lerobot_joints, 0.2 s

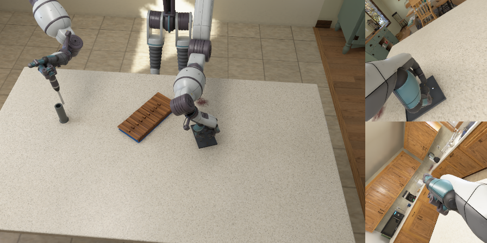R joints 88 74 -115 115 -36 -65 -146, 698 -428 354, 92 40 0, 40 -92 0, 0, tips 71 123 96, 33 57 70, 7 45 70. L joints 41 -1 -8 69 -33 -113 102, 724 254 54, 0 -1 -100, 25 -97 1, 1, tips 24 -43 133, 27 -74 136, 9 -55 92. Torso joints 560. Base. Camera 1721 210 1376, -63 -4 -77, -8 100 1
{"right_j1.pos": 88.2, "right_j2.pos": 74.0, "right_j3.pos": -115.3, "right_j4.pos": 115.2, "right_j5.pos": -35.9, "right_j6.pos": -65.0, "right_j7.pos": -146.3, "right_grip.pos": 0, "right_thumb_x.pos": 71.4, "right_thumb_y.pos": 123.4, "right_thumb_z.pos": 96.3, "right_index_x.pos": 33.1, "right_index_y.pos": 56.9, "right_index_z.pos": 70.4, "right_middle_x.pos": 7.0, "right_middle_y.pos": 45.0, "right_middle_z.pos": 69.6, "left_j1.pos": 41.2, "left_j2.pos": -1.0, "left_j3.pos": -8.1, "left_j4.pos": 69.3, "left_j5.pos": -33.0, "left_j6.pos": -112.7, "left_j7.pos": 101.6, "left_grip.pos": 1, "left_thumb_x.pos": 24.2, "left_thumb_y.pos": -42.5, "left_thumb_z.pos": 133.3, "left_index_x.pos": 26.8, "left_index_y.pos": -73.9, "left_index_z.pos": 135.7, "left_middle_x.pos": 8.9, "left_middle_y.pos": -54.8, "left_middle_z.pos": 92.4, "t1.pos": 559.6, "forward.pos": 0.0, "left.pos": 0.0, "turn_left.pos": 0.0}

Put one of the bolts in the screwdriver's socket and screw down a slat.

{"right_j1.pos": 88.3, "right_j2.pos": 74.1, "right_j3.pos": -115.3, "right_j4.pos": 115.3, "right_j5.pos": -35.5, "right_j6.pos": -64.8, "right_j7.pos": -146.8, "right_grip.pos": 0, "right_thumb_x.pos": 71.3, "right_thumb_y.pos": 123.4, "right_thumb_z.pos": 96.4, "right_index_x.pos": 33.3, "right_index_y.pos": 58.6, "right_index_z.pos": 69.4, "right_middle_x.pos": 7.8, "right_middle_y.pos": 47.8, "right_middle_z.pos": 68.0, "left_j1.pos": 41.1, "left_j2.pos": -0.9, "left_j3.pos": -7.3, "left_j4.pos": 66.6, "left_j5.pos": -32.8, "left_j6.pos": -110.2, "left_j7.pos": 103.0, "left_grip.pos": 1, "left_thumb_x.pos": 24.0, "left_thumb_y.pos": -42.4, "left_thumb_z.pos": 133.4, "left_index_x.pos": 26.9, "left_index_y.pos": -74.2, "left_index_z.pos": 135.9, "left_middle_x.pos": 8.9, "left_middle_y.pos": -55.0, "left_middle_z.pos": 92.4, "t1.pos": 559.8, "forward.pos": 0.1, "left.pos": -0.2, "turn_left.pos": 0.0}
